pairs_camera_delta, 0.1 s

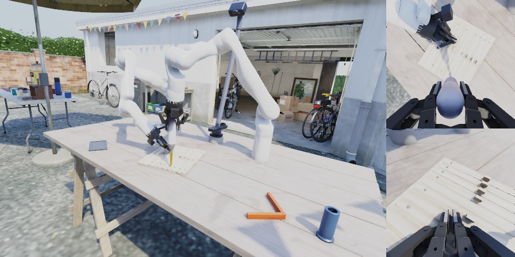R -134 112 1148, 67 69 27, 18 20 -96, 6. L -94 -10 933, -13 80 58, 98 2 20, 36. Camera 466, 6 -96 -27

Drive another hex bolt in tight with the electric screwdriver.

R: position x=+0 y=+7 z=+2 rotation rx=-0.3 ry=+0.1 rz=+0.4 grip=+2 | L: position x=-2 y=+2 z=+1 rotation rx=+0.1 ry=-0.1 rz=+0.2 grip=-36
